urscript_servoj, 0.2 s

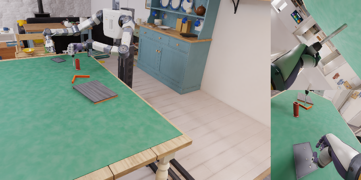R joints 46 39 -31 59 86 -83 -52, 600 -318 83, -22 14 -97, 55 84 0, 8, tips 18 30 106, 18 63 107, 7 43 74, -10 40 66, -21 39 59. L joints 43 33 -63 107 -22 -56 -16, 659 129 212, 86 50 -10, -49 87 11, 0, tips 35 -64 103, 20 -38 68, 5 -37 68, -9 -33 62, -22 -32 59. Torso joints 697. Base. Camera 1393 1651 733, -64 -62 -46, -72 69 6
servoj([0.8085, 0.6788, -0.5404, 1.0264, 1.5086, -1.4557, -0.9085]) # right
rq_move(234) # right
set_thumb([0.018, 0.030, 0.106]) # right
set_index([0.018, 0.063, 0.107]) # right
set_middle([0.007, 0.043, 0.074]) # right
set_ring([-0.010, 0.040, 0.066]) # right
set_little([-0.021, 0.039, 0.059]) # right
servoj([0.7453, 0.5791, -1.0985, 1.8632, -0.3879, -0.9833, -0.2826]) # left
rq_move(255) # left
set_thumb([0.035, -0.064, 0.103]) # left
set_index([0.020, -0.038, 0.068]) # left
set_middle([0.005, -0.037, 0.068]) # left
set_ring([-0.009, -0.033, 0.062]) # left
set_little([-0.022, -0.032, 0.059]) # left
set_torso([0.697])
set_base([0.000, 0.000, 0.0000])

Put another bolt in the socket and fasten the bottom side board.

servoj([0.8098, 0.6770, -0.5413, 1.0244, 1.5073, -1.4548, -0.9086]) # right
set_thumb([0.018, 0.031, 0.106]) # right
set_middle([0.006, 0.043, 0.074]) # right
servoj([0.7469, 0.5798, -1.0969, 1.8621, -0.3799, -0.9824, -0.2832]) # left
set_thumb([0.034, -0.066, 0.102]) # left
set_index([0.020, -0.046, 0.056]) # left
set_middle([0.005, -0.045, 0.057]) # left
set_ring([-0.010, -0.042, 0.056]) # left
set_little([-0.022, -0.042, 0.048]) # left
set_base([-0.007, -0.035, 0.0192])
